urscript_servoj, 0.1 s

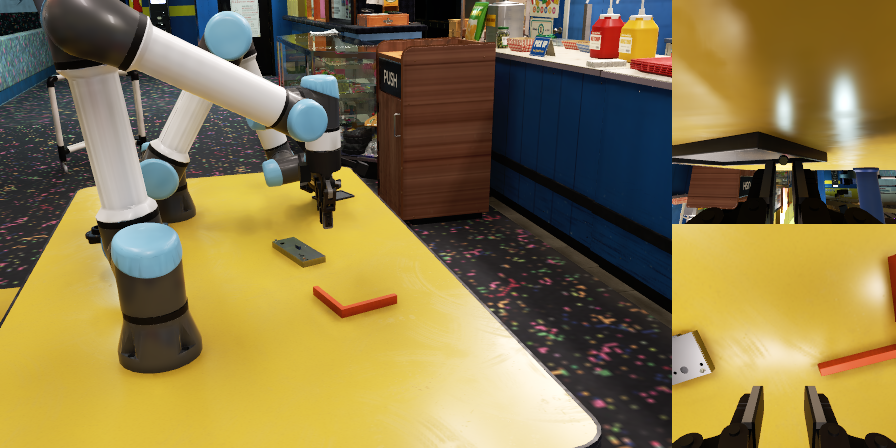R joints 13 -6 124 118 90 13, 420 -197 162, 1 0 -100, 0 -100 0, 29. L joints 5 32 131 171 144 -101, 526 443 29, 16 80 -57, -98 19 -1, 11. Camera 168 -1567 618, 19 93 -32, 98 -21 -3
servoj([0.2355, -0.1037, 2.1653, 2.0633, 1.5736, 0.2331]) # right
rq_move(169) # right
servoj([0.0842, 0.5507, 2.2803, 2.9850, 2.5186, -1.7578]) # left
rq_move(221) # left

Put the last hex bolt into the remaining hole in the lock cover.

servoj([0.0845, 0.5605, 2.2803, 2.9959, 2.5196, -1.7585]) # left
